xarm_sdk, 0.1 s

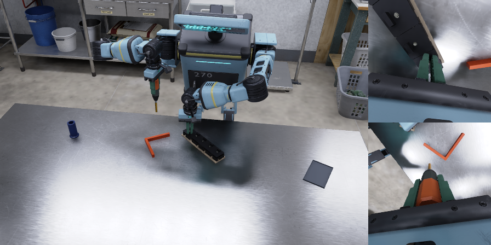R 348 -257 276, 1 0 -100, 97 -26 1, 33. L 353 -89 47, 0 0 -100, 10 -99 0, 6. Base. Camera 1673 74 1133, -78 -11 -61, -14 99 0
right.set_servo_cartesian([347.5, -256.8, 276.1, 179.7, 0.0, 75.1])
right.set_gripper_position(257)
left.set_servo_cartesian([352.6, -89.4, 46.9, 179.8, 0.1, 5.8])
left.set_gripper_position(46)
base.move(0.0, 0.0, 0.0)

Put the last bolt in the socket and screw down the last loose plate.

right.set_servo_cartesian([347.4, -256.7, 277.1, 179.6, 0.0, 75.1])
right.set_gripper_position(2)
left.set_servo_cartesian([351.6, -89.5, 49.4, 179.8, 0.1, 5.8])
left.set_gripper_position(26)
base.move(0.0, -0.2, 0.0)
